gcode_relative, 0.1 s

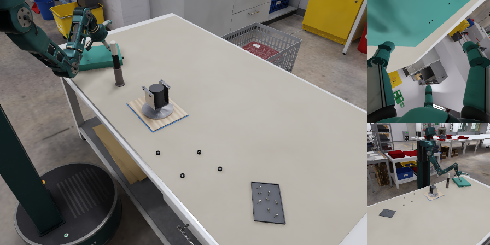R 515 357 139, 49 69 -54, -10 66 75, 148, tips 0 -84 152, 73 42 152, -73 42 152. Base. Camera -44 -1052 813, 46 58 -67, 78 -62 1

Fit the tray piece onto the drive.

G91 G1 X-2.9 Y-2.3 Z-2.2 A-2.4 B-0.8 C3.3 S147.8
